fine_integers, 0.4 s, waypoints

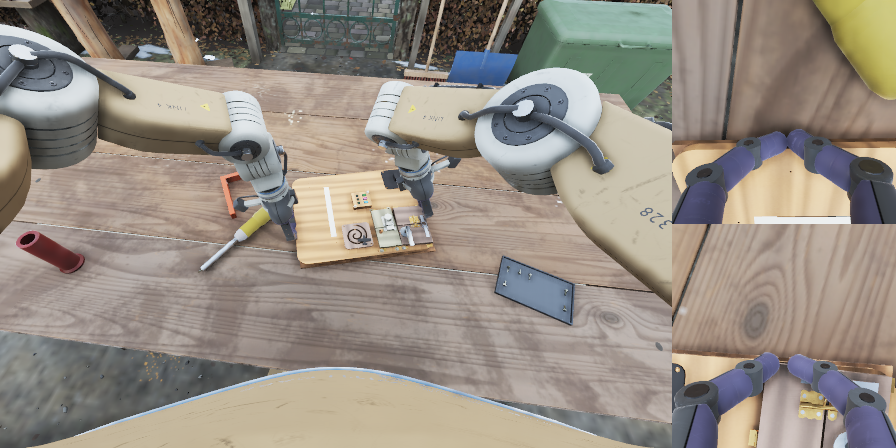R 491 -207 39, 6 -37 -93, -98 -18 0, 6, tips 0 -12 146, 0 11 147. L 438 100 18, 1 -13 -99, 99 17 -1, 0, tips 0 10 146, 0 -5 144. Base. Head 0 57. Camera 93 3 581, 54 0 -84, 0 -100 0
49062,-20717,3924,21984,-18336,4232,567,0,-1173,14647,0,1054,14658,43799,9994,1842,19665,23244,-1343,0,0,1049,14558,0,-502,14391,0,0,0,-12,9943

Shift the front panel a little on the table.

49053,-21798,3673,21923,-18357,4155,637,0,-1231,14623,0,1025,14644,43811,10048,1850,19625,23210,-1326,435,0,1118,14570,0,-985,14598,-2,12,-1,-18,9943
